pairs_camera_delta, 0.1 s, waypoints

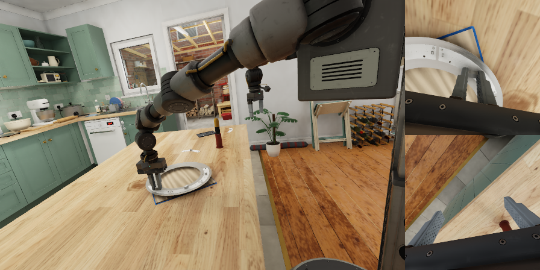R 314 -130 1131, 15 95 27, -66 30 -69, 110. L -192 217 822, 15 95 28, -98 10 19, 17. Base. Camera 440, -15 -95 -28

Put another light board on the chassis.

R: position x=-1 y=+0 z=+0 rotation rx=+0.0 ry=+0.0 rz=-0.1 | L: position x=-2 y=+1 z=+0 rotation rx=+0.2 ry=-0.2 rz=+0.3 grip=+19 | base forward=+0 left=+0 turn_left=-0.1
